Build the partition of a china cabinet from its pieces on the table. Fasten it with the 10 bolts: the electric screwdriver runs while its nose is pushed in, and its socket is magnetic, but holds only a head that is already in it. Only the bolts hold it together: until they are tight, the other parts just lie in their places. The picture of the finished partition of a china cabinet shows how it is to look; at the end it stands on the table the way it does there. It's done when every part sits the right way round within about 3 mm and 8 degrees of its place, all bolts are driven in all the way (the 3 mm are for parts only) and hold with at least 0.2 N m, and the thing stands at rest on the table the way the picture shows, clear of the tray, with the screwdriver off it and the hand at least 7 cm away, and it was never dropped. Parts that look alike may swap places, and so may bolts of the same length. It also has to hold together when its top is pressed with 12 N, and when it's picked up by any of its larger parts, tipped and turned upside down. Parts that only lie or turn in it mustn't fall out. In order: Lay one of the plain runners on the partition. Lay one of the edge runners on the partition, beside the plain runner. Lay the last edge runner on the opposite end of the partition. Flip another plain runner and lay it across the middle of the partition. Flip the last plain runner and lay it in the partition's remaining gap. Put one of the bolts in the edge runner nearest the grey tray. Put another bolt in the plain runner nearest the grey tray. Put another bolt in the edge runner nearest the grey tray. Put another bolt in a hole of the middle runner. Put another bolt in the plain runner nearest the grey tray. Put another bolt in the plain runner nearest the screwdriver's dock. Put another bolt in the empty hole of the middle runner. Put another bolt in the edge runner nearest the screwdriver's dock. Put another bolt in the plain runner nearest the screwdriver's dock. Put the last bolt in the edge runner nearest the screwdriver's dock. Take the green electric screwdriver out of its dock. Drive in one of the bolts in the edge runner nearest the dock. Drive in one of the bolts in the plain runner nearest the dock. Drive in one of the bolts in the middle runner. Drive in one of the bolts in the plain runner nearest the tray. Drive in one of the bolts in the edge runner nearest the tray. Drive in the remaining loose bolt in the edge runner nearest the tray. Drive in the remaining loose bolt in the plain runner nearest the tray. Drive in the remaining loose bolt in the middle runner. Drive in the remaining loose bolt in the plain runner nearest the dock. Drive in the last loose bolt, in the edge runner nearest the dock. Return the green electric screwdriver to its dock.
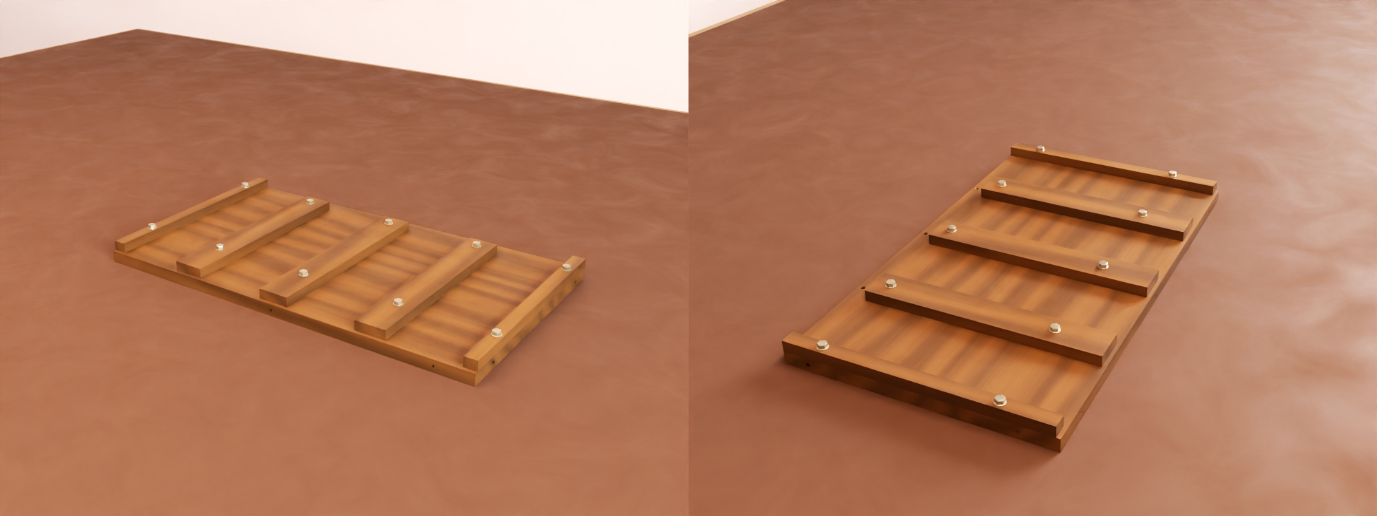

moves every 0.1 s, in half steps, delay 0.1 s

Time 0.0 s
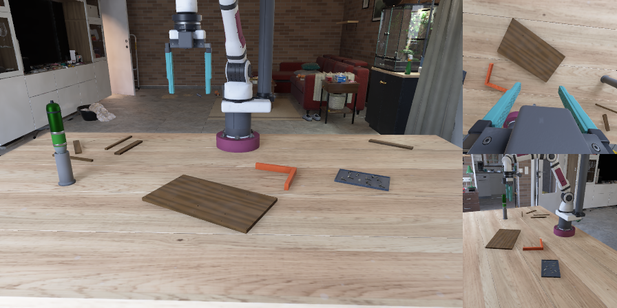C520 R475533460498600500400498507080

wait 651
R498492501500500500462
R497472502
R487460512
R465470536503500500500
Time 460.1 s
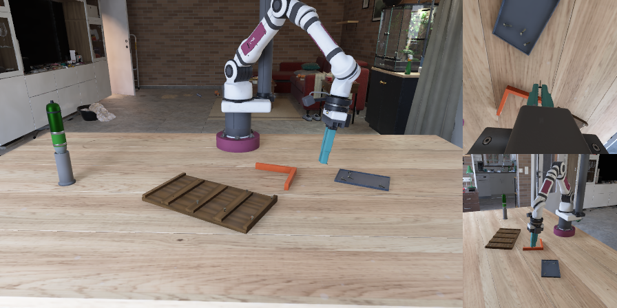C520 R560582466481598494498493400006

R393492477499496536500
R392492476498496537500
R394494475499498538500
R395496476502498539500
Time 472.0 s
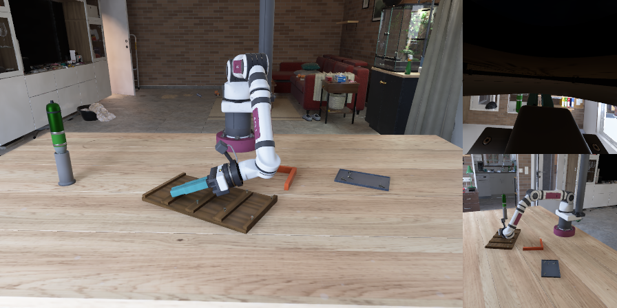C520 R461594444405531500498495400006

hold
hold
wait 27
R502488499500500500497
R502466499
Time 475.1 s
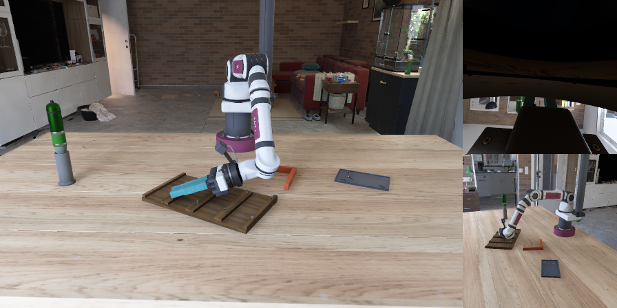C520 R461594444405531501498495400015

R521454502498498494500
R555450506495496486500
R580456513493496480500
R592470519490496477500
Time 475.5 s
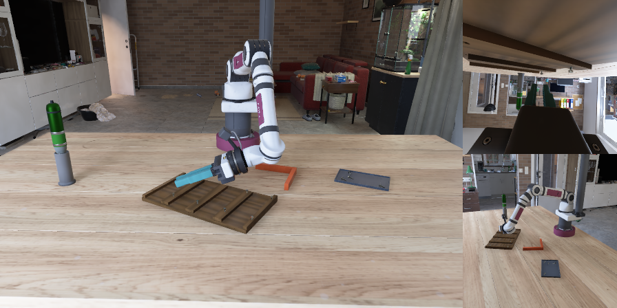C520 R466585445407536498500494400012

R600482523488498474500
R604488525487500470500
R603492528486502468500
R604494532485504466500
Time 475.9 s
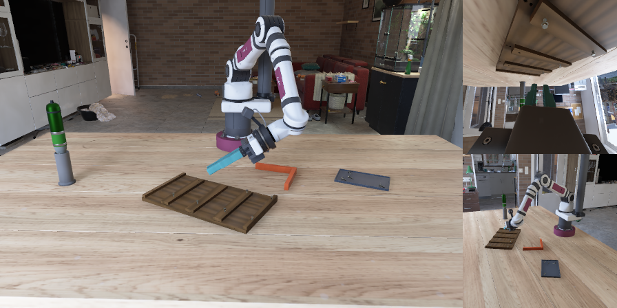C520 R487580449415552491501485401012

R600496533485506466500
R592498529486510465500
R588498524486512465500
R586500521486512465500
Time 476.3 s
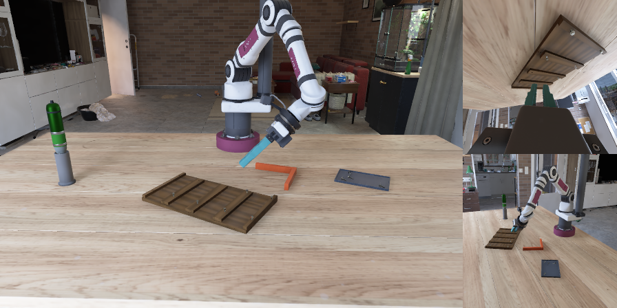C520 R508579456430570486493474404012

R583500521486514465500
R581502522488516464500
R580504523491516464500
R581506522492516466500
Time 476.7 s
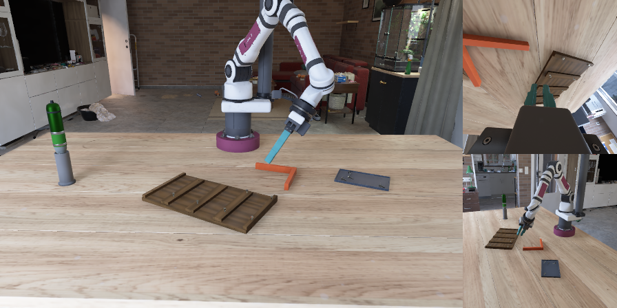C520 R525579461447583484477468408012

R581506522492518466500
R583508521492520466500
R584510519495520466500
R587512520496520465500
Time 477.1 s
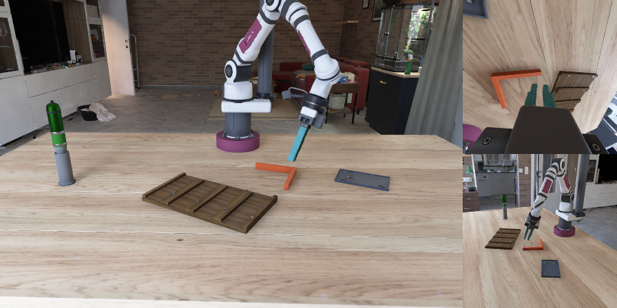C520 R543581466466593484457469415012

R591514522496520465500
R592514526498520467500
R596516528499522468500
R597520530500522467500
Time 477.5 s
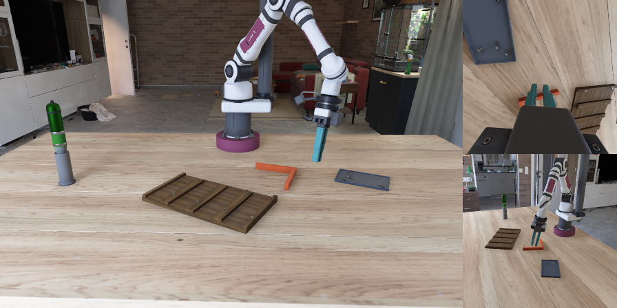C520 R562583471486598484439479423012

R593522531502520469500
R583524528502518473500
R567528522503514480500
R545534516502508486500
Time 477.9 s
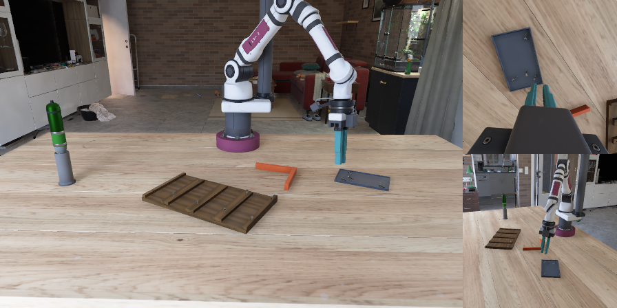C520 R581588477504599485426493434012

R526536511502504489500
R512532506
R504524502
hold
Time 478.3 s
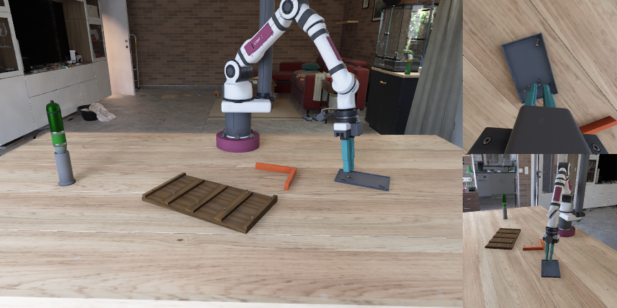C520 R588595479510599486423499437012

hold
R500500500500502500500
hold
hold
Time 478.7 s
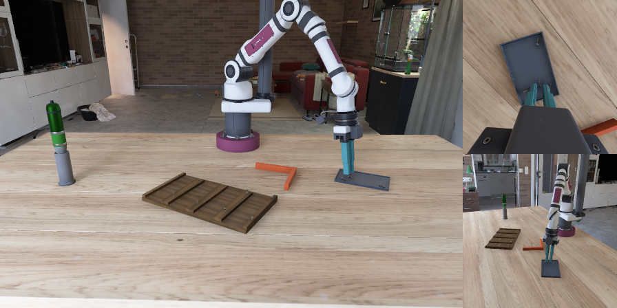C520 R588596479511598486422499437012

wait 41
R500508500500498500500
R502516499
R502518499500498500500
R501514502
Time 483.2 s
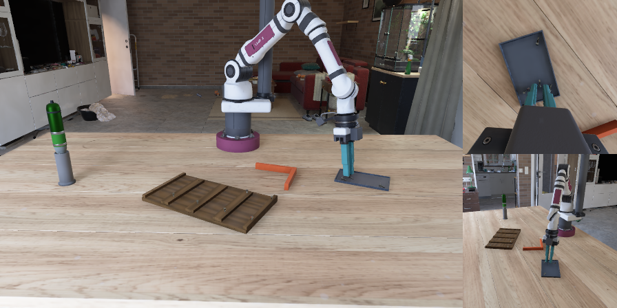C520 R588598479510598486423499437012

R500508500
hold
R500502500500500500497
hold
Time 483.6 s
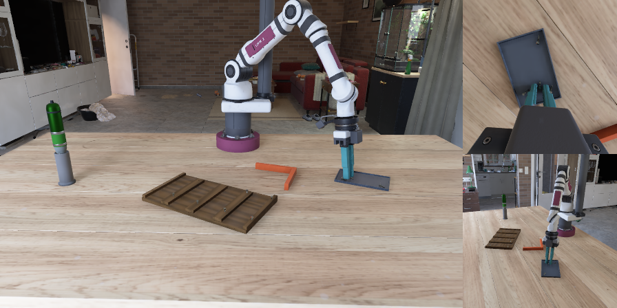C520 R588600479511598486423499436012

hold
R500502500500500500497
hold
hold
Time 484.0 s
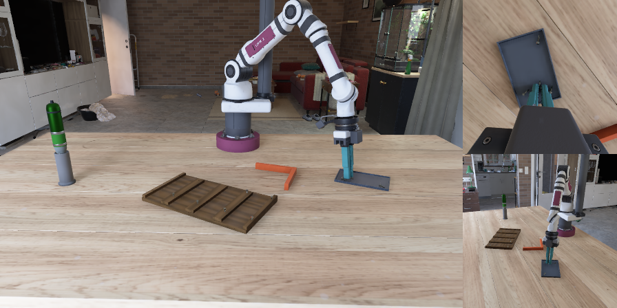C520 R588600479510598486423499436006

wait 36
R500498500
R497480500
R490458497500498503500
R463446488501492512500
R434446479503488520500
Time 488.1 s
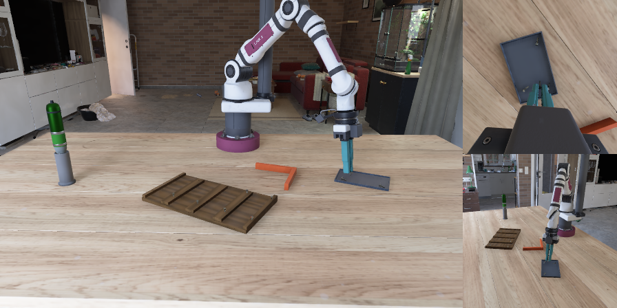C520 R587595479510599486423499436006

R418458477506484528500
R409472478507480532500
R407480479508480534500
R410484483506482535500
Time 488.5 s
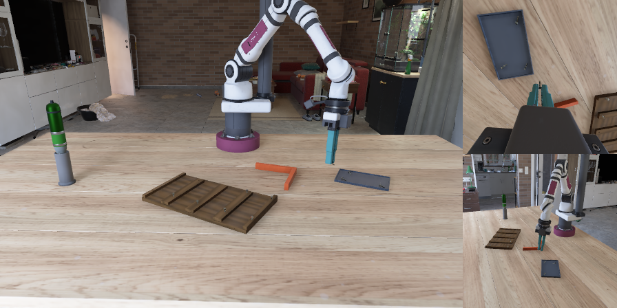C520 R569586474491599490435487425006

R414486485509482536500
R418488484510482537500
R422490483510484537500
R424490485512486536500
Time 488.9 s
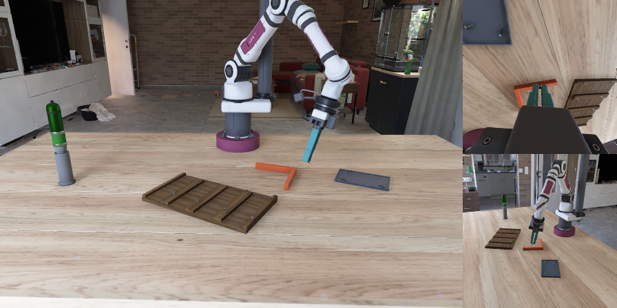C520 R550583471468595494450478416006

R426492485512486536500
R429492486512486536500
R432494486514488535500
R431498484516492535500
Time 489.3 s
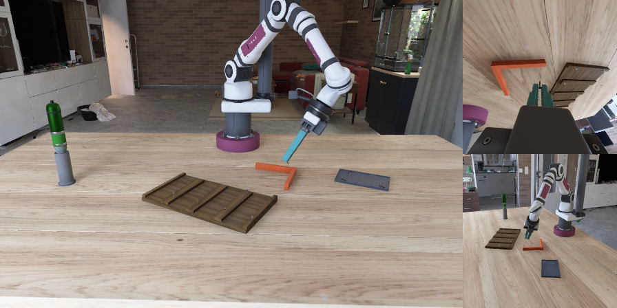C520 R535581467446584498464475410006

R431500484516494535500
R431500484515494536500
R431500484518496537500
R429502486518498537500
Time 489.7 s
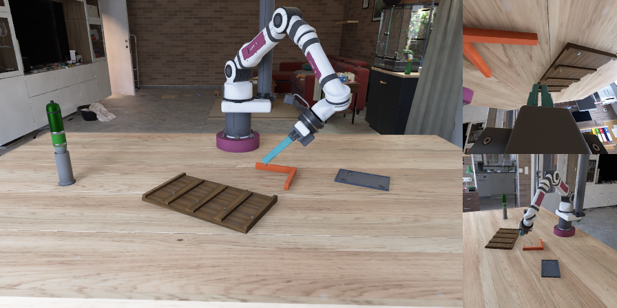C520 R520580464427568505474479406006

R428506487516502535500
R426508485516506535500
R428510487514508532500
R432514489510510527500
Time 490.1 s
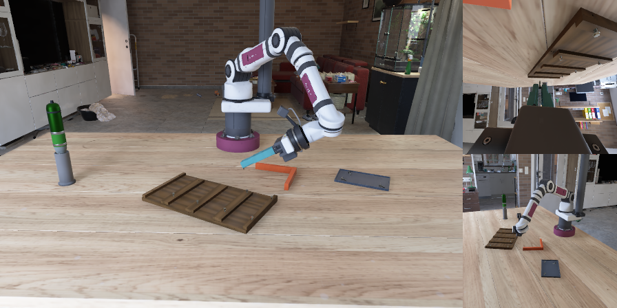C520 R507581461414549514476485404006

R441522492508510521500
R456530495506508518500
R473534498503504510500
R486532498501502504500
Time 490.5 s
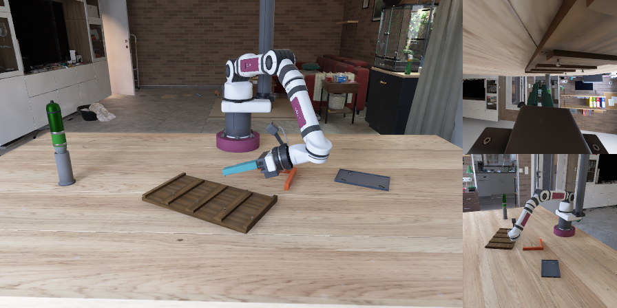C520 R494586459408532524470487405006

R494524499
R497516500
R499508498
hold
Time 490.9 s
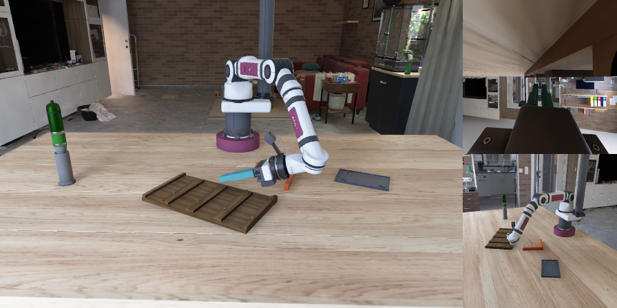C520 R493591459408531525470487406006

hold
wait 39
R500502500
R499504498
R499506498
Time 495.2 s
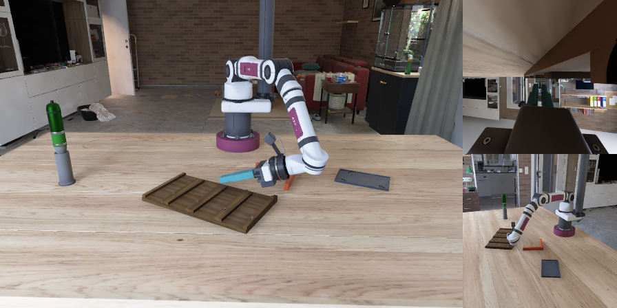C520 R493591459408531525470487406006

R499506498
R500506500
R502506499
R502504499
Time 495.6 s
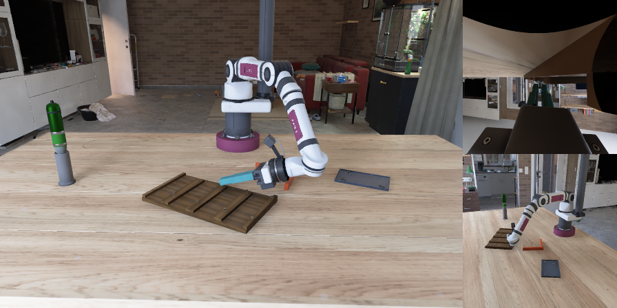C520 R493593459408531525470487406006

hold
hold
hold
hold
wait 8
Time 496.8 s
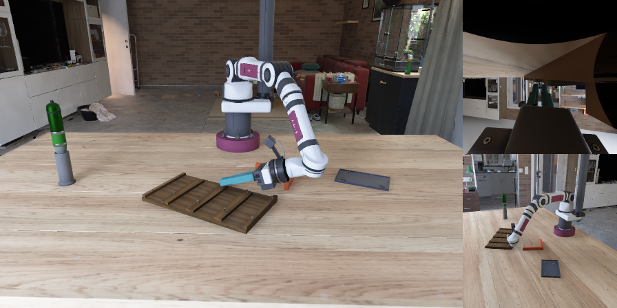C520 R493593458408531525470487406006

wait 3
R500502500
R500504500
hold
R500502500500500500509
hold
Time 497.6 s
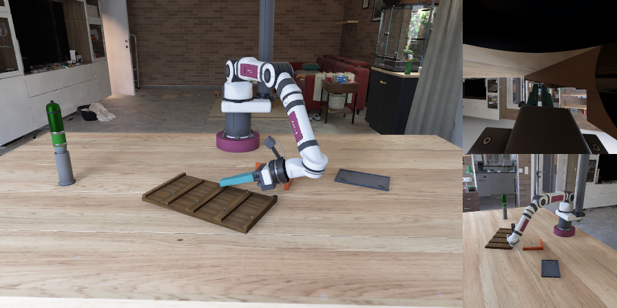C520 R493594458408531525470487406006

R500500500
hold
hold
hold
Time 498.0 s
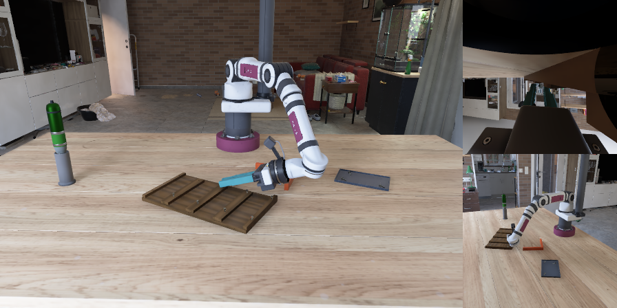C520 R493594458408531525470487406015

hold
hold
hold
hold
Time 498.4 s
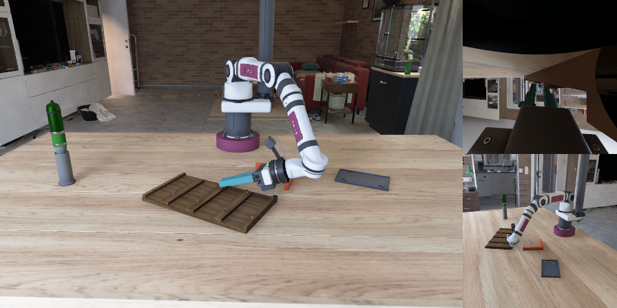C520 R493594458408531525470487406015

hold
hold
hold
hold
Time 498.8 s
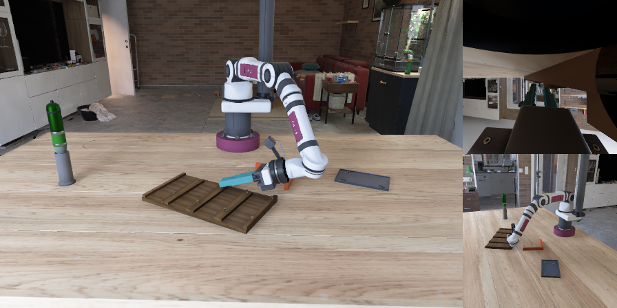C520 R493594458408531525470487406015

hold
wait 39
R500498500500500500497
R500480500
R506460501497498500507
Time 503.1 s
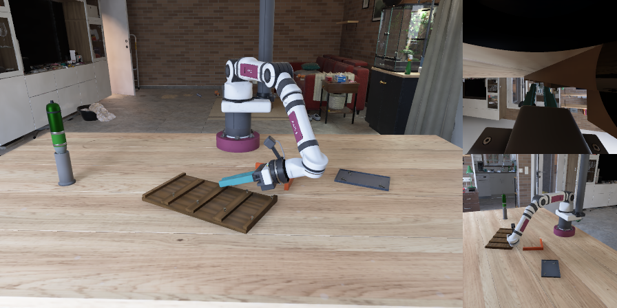C520 R493593459408531525470487406015

R528448507490494497500
R552448513482492493500
R570462517476490488500
R578478517471492484500
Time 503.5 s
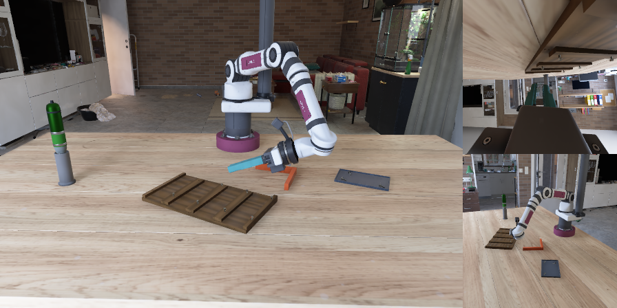C520 R500583460408537516475479406012

R576488518470496483500
R573494520470498480500
R568496521472502479500
R564496519472504476500
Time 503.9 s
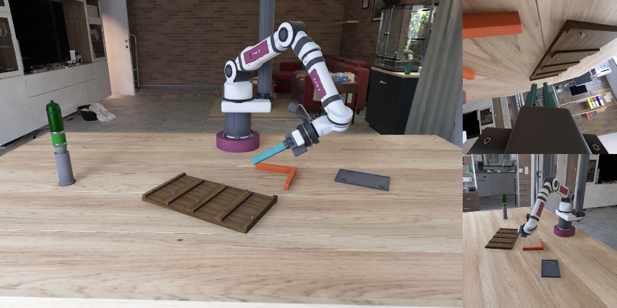C520 R516581465414551502475461411012

R560498517472506476500
R558502517474510475500
R556502515475512474500
R555502514476512475500
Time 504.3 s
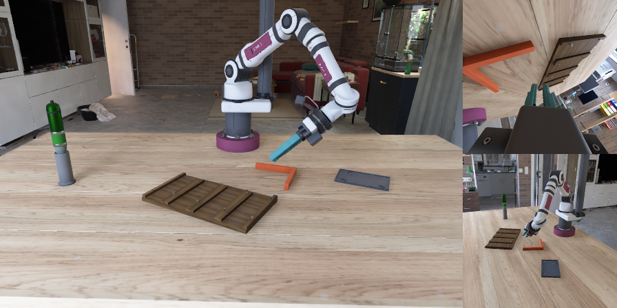C520 R529581469424565494463449422012

R555502514478514474500
R554500515478516474500
R555502516480516473500
R555504516481518472500
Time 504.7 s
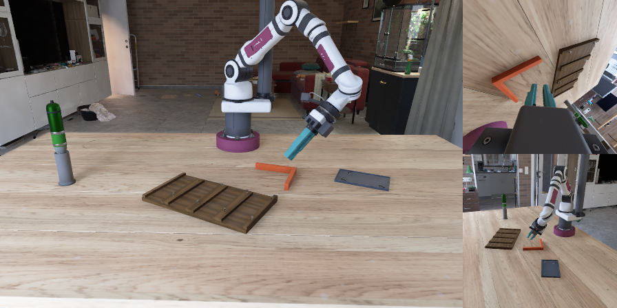C520 R541581472437577489446446436012

R554506515482518473500
R552506513482520473500
R554506515485520474500
R554506515487522472500
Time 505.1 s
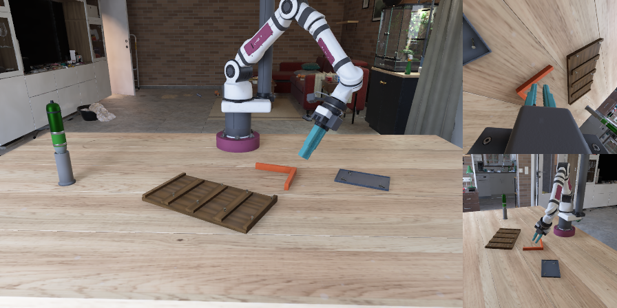C520 R553582475451586485428450452012

R555506514487522472500
R556508515488522474500
R556508515490524473500
R558510517491524472500
